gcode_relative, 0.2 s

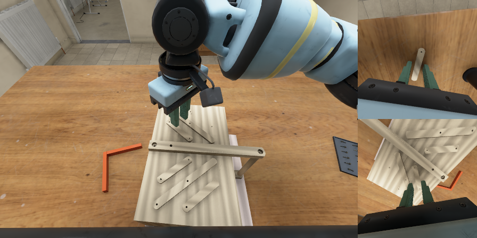R 431 -3 221, 0 0 -100, -71 71 0, 21. L 350 751 13, 0 0 -100, 95 -30 0, 30. Base. Camera 204 0 500, 62 0 -78, -1 -100 0

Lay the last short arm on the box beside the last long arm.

T2 G91 G1 X0.1 Y-0.1 Z-0.3 A0.0 B0.0 C0.0 S2.0
